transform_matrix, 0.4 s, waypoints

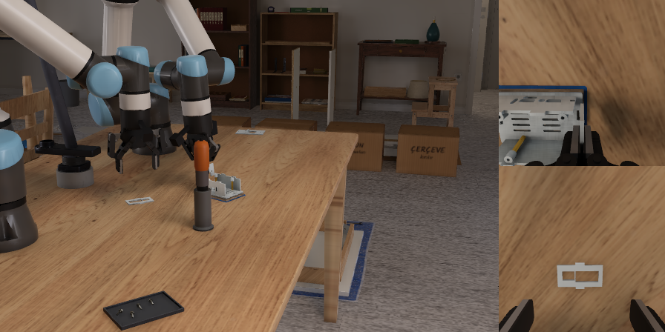R 243 -107 98, -1 0 -100, -74 -67 0, 83. L 371 25 67, 7 5 -100, -90 44 -5, 2. Camera 910 -1528 524, -25 93 -27, 97 26 0
right matrix: 0.669 -0.743 -0.010 0.243 -0.743 -0.669 0.004 -0.107 -0.009 0.005 -1.000 0.098; gripper: 0.083
left matrix: -0.431 -0.899 0.072 0.371 -0.899 0.435 0.046 0.025 -0.073 -0.045 -0.996 0.067; gripper: 0.002

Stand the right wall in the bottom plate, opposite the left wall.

right matrix: 0.668 -0.744 -0.012 0.243 -0.745 -0.668 0.003 -0.107 -0.010 0.007 -1.000 0.098
left matrix: -0.430 -0.900 0.074 0.371 -0.900 0.433 0.042 0.026 -0.070 -0.048 -0.996 0.059; gripper: 0.000
